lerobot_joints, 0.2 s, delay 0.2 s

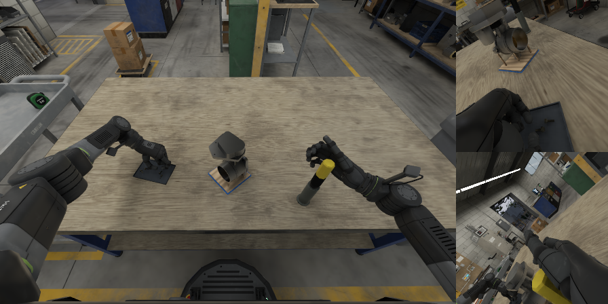R joints -14 48 4 106 139 -43 -2, 384 -238 985, 0 100 0, 100 0 0, 0, tips 65 95 80, 23 80 105, 5 84 111, -13 78 106, -32 68 91. L joints 62 31 -74 31 117 -84 -96, 499 280 775, -21 -6 -98, -1 100 -6, 5, tips 17 -32 106, 18 -62 107, 6 -43 74, -10 -40 66, -21 -39 59. Torso joints 327. Base. Head 0 50. Camera 78 -1 1413, 63 0 -78, 0 -100 0
{"right_j1.pos": -13.9, "right_j2.pos": 48.3, "right_j3.pos": 3.9, "right_j4.pos": 106.3, "right_j5.pos": 138.7, "right_j6.pos": -43.2, "right_j7.pos": -1.8, "right_grip.pos": 0, "right_thumb_x.pos": 64.7, "right_thumb_y.pos": 95.2, "right_thumb_z.pos": 79.7, "right_index_x.pos": 23.0, "right_index_y.pos": 80.1, "right_index_z.pos": 104.7, "right_middle_x.pos": 4.5, "right_middle_y.pos": 84.4, "right_middle_z.pos": 111.0, "right_ring_x.pos": -13.0, "right_ring_y.pos": 78.3, "right_ring_z.pos": 106.0, "right_little_x.pos": -31.5, "right_little_y.pos": 68.2, "right_little_z.pos": 91.1, "left_j1.pos": 61.7, "left_j2.pos": 30.7, "left_j3.pos": -73.6, "left_j4.pos": 31.3, "left_j5.pos": 116.7, "left_j6.pos": -83.8, "left_j7.pos": -96.1, "left_grip.pos": 6, "left_thumb_x.pos": 17.4, "left_thumb_y.pos": -32.2, "left_thumb_z.pos": 106.4, "left_index_x.pos": 18.1, "left_index_y.pos": -61.9, "left_index_z.pos": 107.4, "left_middle_x.pos": 6.2, "left_middle_y.pos": -43.5, "left_middle_z.pos": 74.1, "left_ring_x.pos": -10.1, "left_ring_y.pos": -40.1, "left_ring_z.pos": 65.7, "left_little_x.pos": -21.1, "left_little_y.pos": -39.1, "left_little_z.pos": 59.2, "t1.pos": 326.6, "forward.pos": 0.0, "left.pos": 0.0, "turn_left.pos": 0.0, "pan.pos": 0.0, "tilt.pos": 49.9}

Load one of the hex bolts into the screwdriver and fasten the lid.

{"right_j1.pos": -18.7, "right_j2.pos": 47.2, "right_j3.pos": 5.3, "right_j4.pos": 110.9, "right_j5.pos": 137.7, "right_j6.pos": -41.1, "right_j7.pos": -2.3, "right_grip.pos": 0, "right_thumb_x.pos": 64.6, "right_thumb_y.pos": 95.6, "right_thumb_z.pos": 79.0, "right_index_x.pos": 23.4, "right_index_y.pos": 80.0, "right_index_z.pos": 104.6, "right_middle_x.pos": 4.5, "right_middle_y.pos": 84.5, "right_middle_z.pos": 111.1, "right_ring_x.pos": -13.0, "right_ring_y.pos": 78.5, "right_ring_z.pos": 106.1, "right_little_x.pos": -31.4, "right_little_y.pos": 68.2, "right_little_z.pos": 91.5, "left_j1.pos": 61.7, "left_j2.pos": 30.7, "left_j3.pos": -73.6, "left_j4.pos": 31.2, "left_j5.pos": 116.7, "left_j6.pos": -83.8, "left_j7.pos": -96.1, "left_grip.pos": 6, "left_thumb_x.pos": 17.3, "left_thumb_y.pos": -32.3, "left_thumb_z.pos": 106.7, "left_index_x.pos": 18.0, "left_index_y.pos": -62.1, "left_index_z.pos": 107.5, "left_middle_x.pos": 6.1, "left_middle_y.pos": -43.5, "left_middle_z.pos": 74.5, "left_ring_x.pos": -10.2, "left_ring_y.pos": -40.2, "left_ring_z.pos": 65.4, "left_little_x.pos": -21.1, "left_little_y.pos": -39.2, "left_little_z.pos": 59.6, "t1.pos": 326.6, "forward.pos": 0.0, "left.pos": 0.1, "turn_left.pos": 0.0, "pan.pos": 0.0, "tilt.pos": 49.9}
